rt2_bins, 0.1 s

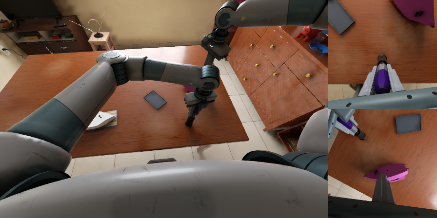R 604 -284 249, 0 0 -100, 92 39 0, 0. L 406 -196 142, -1 -1 -100, 14 -99 0, 29. Base. Camera 123 -9 704, 50 -5 -86, -9 -100 0

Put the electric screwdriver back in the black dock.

0 128 128 128 128 128 128 255 128 128 126 128 128 128 255 128 128 128
